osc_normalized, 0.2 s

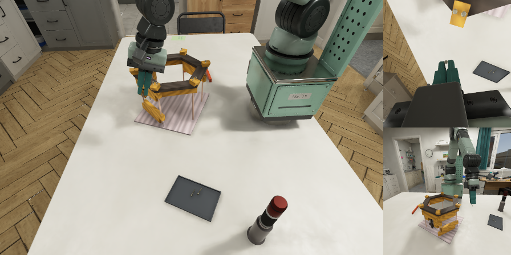R 506 153 246, 28 8 -96, -96 -1 -28, 6. Camera 395 648 584, -4 -70 -72, -100 7 -1

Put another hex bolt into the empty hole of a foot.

[0.090, -0.257, 0.096, -0.199, 0.046, 0.039, 1.00]
